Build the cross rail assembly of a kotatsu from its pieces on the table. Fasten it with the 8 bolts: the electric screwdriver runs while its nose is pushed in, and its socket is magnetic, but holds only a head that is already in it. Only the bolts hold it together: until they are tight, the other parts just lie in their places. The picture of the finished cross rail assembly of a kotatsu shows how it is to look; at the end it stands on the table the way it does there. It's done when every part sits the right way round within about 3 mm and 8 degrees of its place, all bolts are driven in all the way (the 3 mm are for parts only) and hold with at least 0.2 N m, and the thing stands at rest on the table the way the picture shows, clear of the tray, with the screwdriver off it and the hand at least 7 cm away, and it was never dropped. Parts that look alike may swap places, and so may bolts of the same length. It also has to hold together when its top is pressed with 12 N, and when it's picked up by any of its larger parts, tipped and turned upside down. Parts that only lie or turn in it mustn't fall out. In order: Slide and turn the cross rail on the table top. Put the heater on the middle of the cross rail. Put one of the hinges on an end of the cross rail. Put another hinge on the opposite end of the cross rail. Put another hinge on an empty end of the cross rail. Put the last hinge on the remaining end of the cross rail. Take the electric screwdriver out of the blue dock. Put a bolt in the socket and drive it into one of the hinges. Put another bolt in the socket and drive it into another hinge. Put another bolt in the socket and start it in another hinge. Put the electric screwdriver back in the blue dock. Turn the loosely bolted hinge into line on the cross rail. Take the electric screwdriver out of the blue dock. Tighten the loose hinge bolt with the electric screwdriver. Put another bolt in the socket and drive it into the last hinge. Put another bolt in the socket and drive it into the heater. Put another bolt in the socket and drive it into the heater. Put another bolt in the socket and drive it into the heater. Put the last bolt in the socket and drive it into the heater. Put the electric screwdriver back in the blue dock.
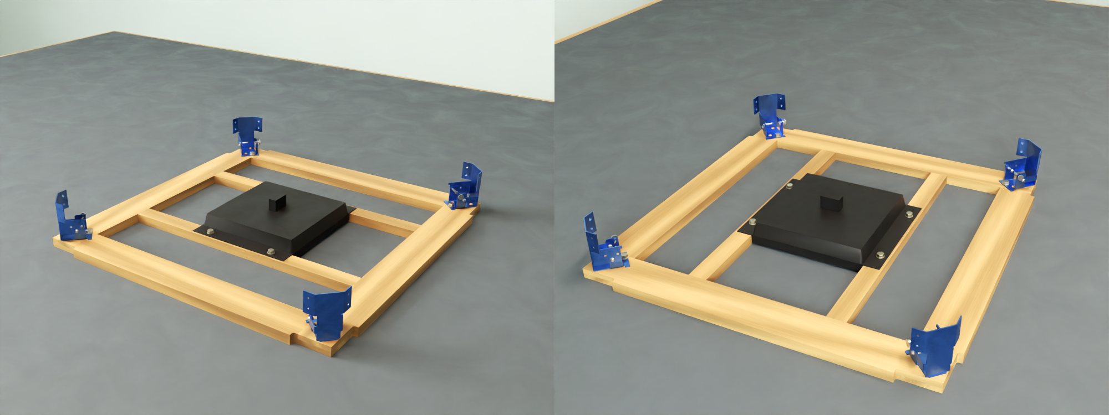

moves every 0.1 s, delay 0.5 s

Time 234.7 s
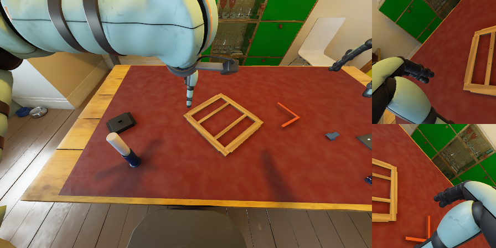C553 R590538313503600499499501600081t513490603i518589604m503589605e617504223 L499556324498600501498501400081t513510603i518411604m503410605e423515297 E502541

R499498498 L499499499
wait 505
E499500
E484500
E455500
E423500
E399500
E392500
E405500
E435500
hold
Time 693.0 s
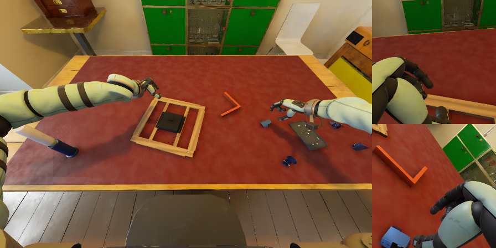C557 R602611336494598516450483585024t513514604i513564605m505536562e631549246 L465597359559578520534499406020t514484590i514438591m505463562e387553284 E500546

hold
hold
hold
hold
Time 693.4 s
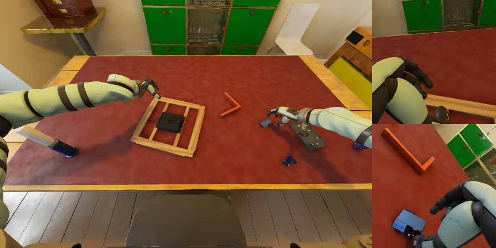C557 R602621337494598516450483585024t513514604i513564605m505536562e630555247 L465597359559578520534499406020t514484590i514438591m505463562e387553284 E500546

hold
hold
hold
hold
hold
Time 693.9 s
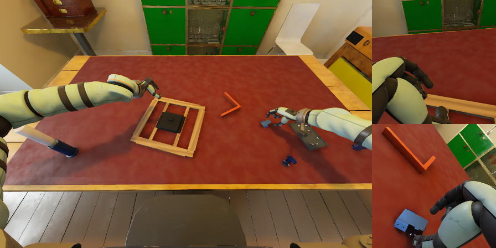C557 R602621337495599516450483585024t513514604i513564605m505536562e630555247 L465597359559578520534499406020t514484590i514438591m505463562e387553284 E500546

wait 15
R499499499
R499501500
R499504501
R499507501500501499500
R498508501
R498506501
R499503500
R499501499
hold
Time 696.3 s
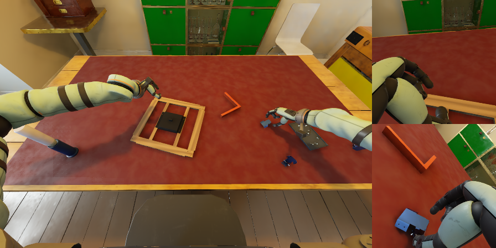C557 R602623337495599516450484585024t513514604i513564605m505536562e630557248 L465597359559578520534499406020t514484590i514438591m505463562e387553284 E500546

hold
R500498499
hold
hold
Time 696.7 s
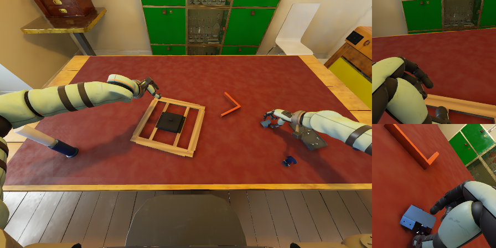C557 R601626338495599516450484585024t513514604i513564605m505536562e629559249 L465597359559578520534499406020t514484590i514438591m505463562e387553284 E500546

Rt500503500i500497500
Rt500505500i500496500
Ri500496500
Rt500504500i500496500
Rt500503500i500496500
Rt500503500i500496500
Rt500503500i500496500
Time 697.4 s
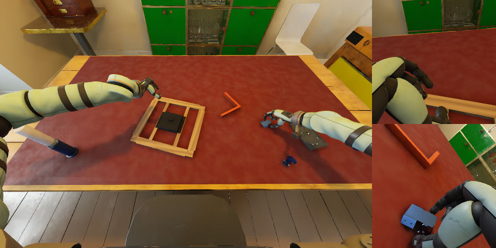C557 R602626338496599516450484585021t513516604i513562605m505536562e629559249 L465597359559578520534499406020t514484590i514438591m505463562e387553284 E500546

Rt500503500i500496500
Rt500503500i500496500
Rt500503500i500496500
Rt500504500i500501500
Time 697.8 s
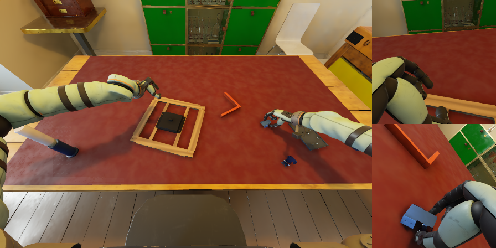C557 R602626338496599516450484585014t513520604i513558605m505536562e629559249 L465597359559578520534499406020t514484590i514438591m505463562e387553284 E500546

Rt500502499i500497499
Rt500507498i501492497m500500498
Rt501511497i502486496m500500497
Rt501512497
Rm500500497
Rt501512497m500500497
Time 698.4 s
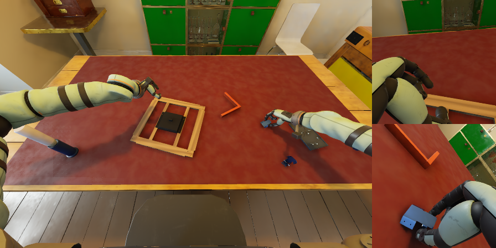C557 R602626338496599516450484585010t513523604i513556605m505536562e629559249 L465597359559578520534499406020t514484590i514438591m505463562e387553284 E500546

hold
Rm500500497
hold
Rm500500497
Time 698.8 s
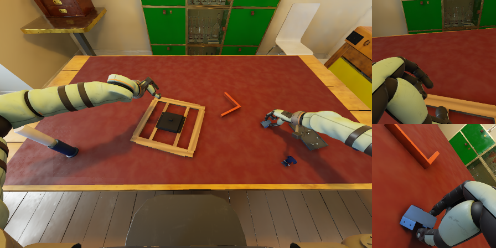C557 R602626338496599516450484585009t513524604i513553605m505536559e629559249 L465597359559578520534499406020t514484590i514438591m505463562e387553284 E500546

hold
hold
Rm500501499
Rm500501499
hold
Rm500501499
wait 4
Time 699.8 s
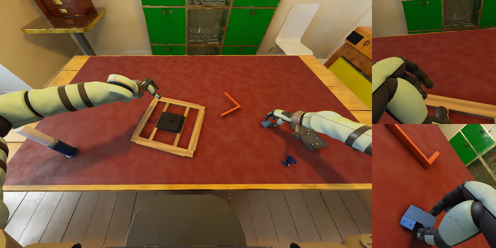C557 R602626338496599516450484585010t513524604i513554605m505538553e629559249 L465597359559578520534499406020t514484590i514438591m505463562e387553284 E500546

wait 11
Rt502512496
hold
hold
Rt501512497
hold
hold
Lt500500501i500499501
Lt500503506i500494508m500500508
Lt501512512i501484513m499494524
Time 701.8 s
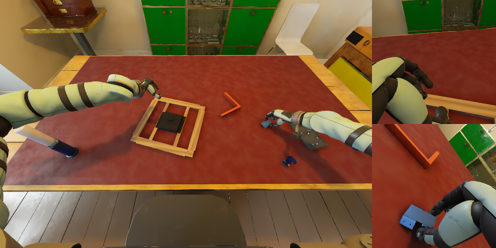C557 R602626338496599516450484585009t514524604i513554605m505538553e629559249 L465597359559578520534499406020t514484590i514438591m505463562e387553284 E500546

Lt500521513i501479512m498471540
Lt501522508i503480505m499454534
Lt500517502i504489501m499457520
Lt499508499
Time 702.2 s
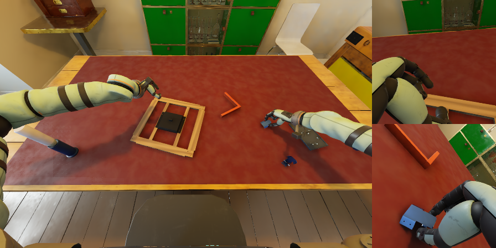C557 R602626338496599516450484585010t514524604i513554605m505538553e629559249 L465597359559578520534499406023t514485593i514434596m505464566e387553284 E500546

Lt498504499i502498500m500486500
Lm500492500
hold
Lm500498500
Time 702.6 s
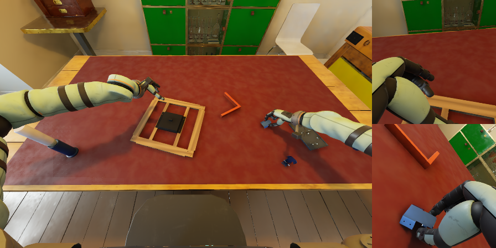C557 R602626338496599516450484585010t514524604i513554605m505538553e629559249 L465597359559578520534499406075t514507604i516413605m503425605e387553284 E500546

hold
hold
hold
hold
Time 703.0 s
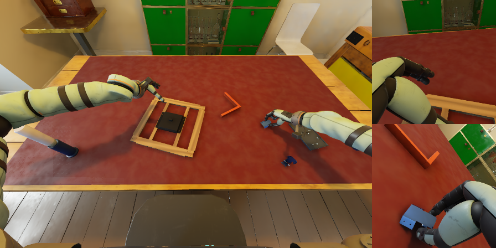C557 R602626338496599516450484585010t514524604i513554605m505538553e629559249 L465597359559578520534499406081t512511603i518412605m503411606e387553284 E500546

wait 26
Lt500499500i500501500
R499495499 Lt500494502i500506501m500506500
R499491499 Lt500489501i500512500m500511499
R499485500 L499495499t500485501i500509500
R499480499 L499490498t500488500m500511500
R495473497499500501500 L504485494504502500500t500490500i500506499m500512500
R489467496497499503500 L511482487509504500500t500489499i500510499m500512500
R479469493494499505500t500512496 L518486479515506500500t500487500i500510500m500512500
R467475490490499508500 L526492473520508500500t500489500i500512500m500512500
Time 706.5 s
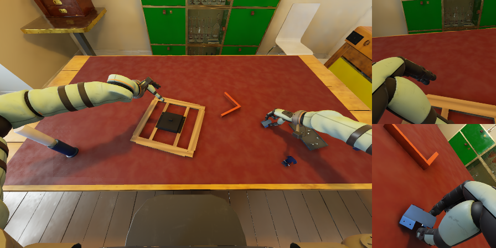C557 R601624338496599516450484585010t514524604i513554605m505538553e630556248 L465597359559578520534499406071t513504605i518422607m503418605e387553284 E500546

R459479489488498510500 L530495469523510500500t500490500i500512500m500511500
R457481489488498510500 L530496467524510500500t500499500i500503500m500501500e505534496
R457481488488498510500t501512497 L530496467525510500500t501493499i500505499m500502499
R458481487487498510500 L530497467525510499500t501488497i500507498m500504499
